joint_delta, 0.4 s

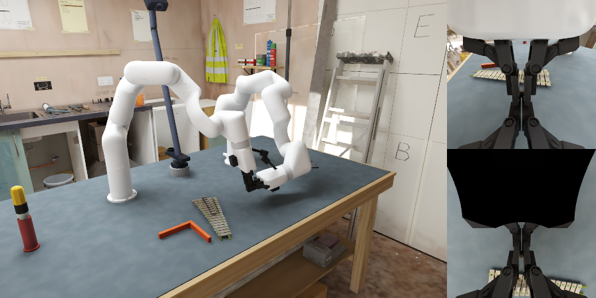R joints 67 21 -27 115 26 39 128, 467 53 113, 5 20 -98, 97 -26 0, 6. L joints 20 40 -18 116 82 94 -157, 472 71 74, -25 -95 -19, -97 26 0, 2. Camera 1304 -710 613, -75 58 -31, 61 79 -2

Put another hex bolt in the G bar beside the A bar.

R500500500500500500500494 L497503502498501504498515
